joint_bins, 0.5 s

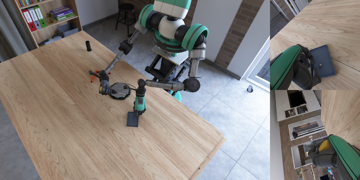R joints 50 12 -36 56 141 -42 37, 666 25 985, 3 77 64, 76 40 -51, 0, tips 35 64 103, 20 38 68, 6 36 67, -9 33 63, -22 32 59. L joints 46 30 -51 95 9 -93 101, 576 179 787, 17 -13 -98, -58 -82 0, 6, tips 17 -32 107, 18 -63 107, 6 -44 74, -10 -40 66, -22 -39 59. Torso joints 229. Base. Camera 1036 639 1774, -46 -47 -75, -72 69 1

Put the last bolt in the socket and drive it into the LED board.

128 128 128 128 128 128 128 0 128 128 128 128 128 128 128 128 128 128 128 128 128 128 128 133 96 135 98 109 85 175 17 128 128 128 128 128 128 128 128 128 128 128 128 128 128 128 128 128 128 128
